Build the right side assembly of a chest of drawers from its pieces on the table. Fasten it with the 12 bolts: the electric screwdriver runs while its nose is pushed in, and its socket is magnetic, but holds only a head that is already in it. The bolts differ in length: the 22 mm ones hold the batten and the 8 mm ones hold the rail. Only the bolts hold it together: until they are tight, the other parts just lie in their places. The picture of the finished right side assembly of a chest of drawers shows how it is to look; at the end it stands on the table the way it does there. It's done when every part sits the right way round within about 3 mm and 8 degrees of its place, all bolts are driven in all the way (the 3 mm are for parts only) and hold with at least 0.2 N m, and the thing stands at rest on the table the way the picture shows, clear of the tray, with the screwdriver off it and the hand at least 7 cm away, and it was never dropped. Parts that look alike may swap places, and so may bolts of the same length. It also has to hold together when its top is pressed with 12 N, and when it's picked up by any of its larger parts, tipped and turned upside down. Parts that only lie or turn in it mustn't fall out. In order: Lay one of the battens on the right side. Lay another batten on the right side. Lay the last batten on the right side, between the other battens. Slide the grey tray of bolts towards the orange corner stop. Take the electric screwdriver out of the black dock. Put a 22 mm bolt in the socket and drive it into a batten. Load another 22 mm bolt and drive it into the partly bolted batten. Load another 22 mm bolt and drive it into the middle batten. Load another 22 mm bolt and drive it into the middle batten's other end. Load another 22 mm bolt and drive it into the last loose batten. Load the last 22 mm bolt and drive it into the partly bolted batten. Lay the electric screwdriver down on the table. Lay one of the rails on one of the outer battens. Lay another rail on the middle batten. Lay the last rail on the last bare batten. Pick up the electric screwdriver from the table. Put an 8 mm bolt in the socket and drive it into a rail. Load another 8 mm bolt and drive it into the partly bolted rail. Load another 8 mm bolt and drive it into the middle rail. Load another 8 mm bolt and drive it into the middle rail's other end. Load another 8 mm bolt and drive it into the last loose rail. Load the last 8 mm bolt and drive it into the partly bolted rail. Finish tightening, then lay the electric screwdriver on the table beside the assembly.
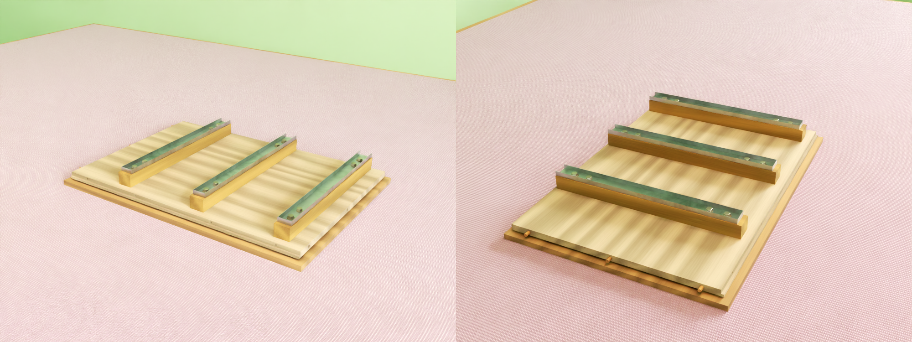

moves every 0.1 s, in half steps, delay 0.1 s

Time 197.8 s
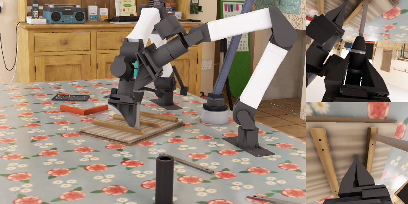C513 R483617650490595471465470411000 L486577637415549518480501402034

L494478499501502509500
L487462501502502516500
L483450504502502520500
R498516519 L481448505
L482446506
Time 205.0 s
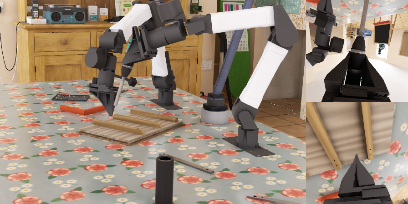C513 R463611668492598481444480420000 L478554636409524534462481410034

R453496615512528477500 L456422553469538563500
R456496614511528479500 L453440580470540561500
R452500608512528483500 L453458600470536561500
R446502605513526486500 L454468613472534562500
R444502607511524489500 L461468616475532563500
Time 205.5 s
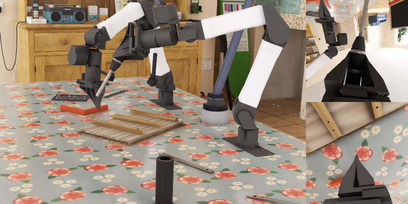C513 R451611689499599489426492433000 L471553647415512551449459424034

R442500610512522492500 L470462617476532566500
R449500615511520494500 L484456619479530569500
R454500619513520495500 L500454622483530571500
R456500623513520495500 L517458624487530571500
R456498625513520495500 L527460625489530571500
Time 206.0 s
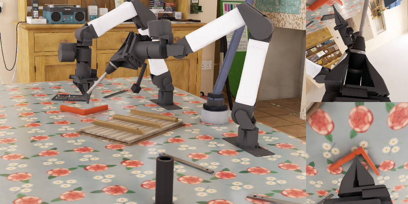C513 R439610710501600494415498448000 L469559671427503568445438444034

R460498624513520495500 L537460629492532570500
R464500626512520492514 L542460631494534571500
R470502626509522493506 L546460628496534570500
R470502626507526494503 L546462622496536570500
R469504624503530497500 L553466616499536569500
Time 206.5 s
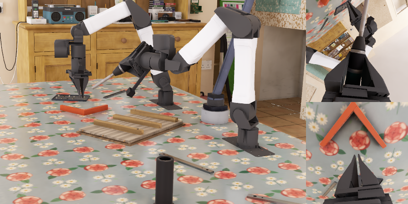C513 R430610733503600499407502463003 L477566696445494583451422462034

R464508621503534499504 L558470614502536568500
R464510620500538500500 L568472611503538569500
R466510620499538502503 L573476609506538568500
R473510621499538502500 L581478602509536567500
R479508621500538504500 L582478594510532563500
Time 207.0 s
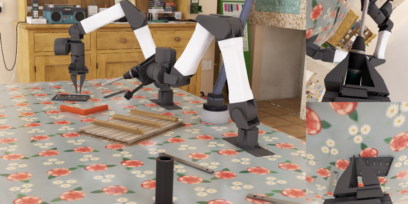C513 R424611757503600499401503488010 L487575718468490594463410478034

R485512613500534504500 L567476572511524555500
R490516600500530504500 L546472550513512547500
R494522576498522504500 L522474525510502533500
R495526552499516502505 L501478507507496520500
R496526529 L492474499
